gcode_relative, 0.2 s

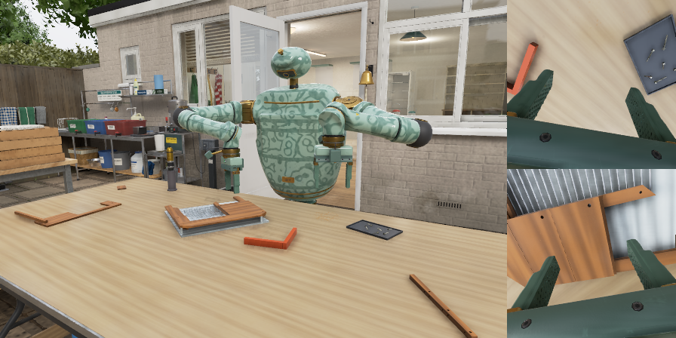R 427 -100 857, 4 4 -100, -55 -83 -6, 80. L 441 299 921, 0 -1 -100, -50 87 -1, 86. Base. Camera 1480 674 1182, -83 -53 -19, -54 84 -2

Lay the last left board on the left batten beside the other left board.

T1 G91 G1 X2.8 Y-32.7 Z15.0 A-0.7 B0.6 C0.0 S80.0
